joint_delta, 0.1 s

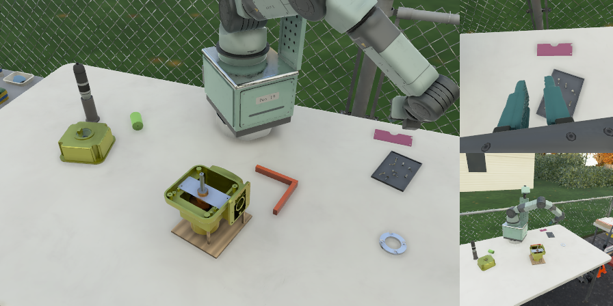R joints -87 60 33 78 8 75 52, -245 400 206, -39 -59 -71, -83 56 -1, 24. Camera 514 995 810, -32 -69 -65, -91 42 0

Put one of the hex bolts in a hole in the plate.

R496560502486538448514500
